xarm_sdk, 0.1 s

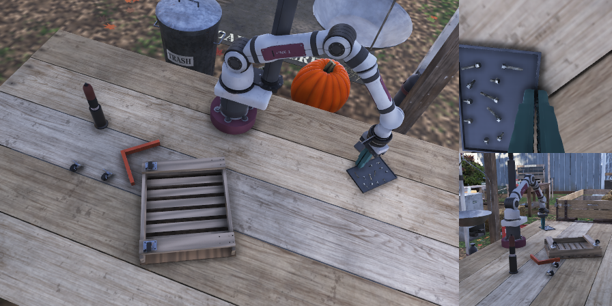R 40 479 18, 1 1 -100, -71 -71 -1, 3. Camera 806 200 986, -54 -13 -83, -33 94 7
arm.set_servo_cartesian([40.0, 478.9, 17.6, -179.2, 0.3, -45.0])
arm.set_gripper_position(31)

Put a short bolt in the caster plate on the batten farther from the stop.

arm.set_servo_cartesian([32.6, 468.1, 15.6, -179.9, 0.0, -44.8])
arm.set_gripper_position(5)
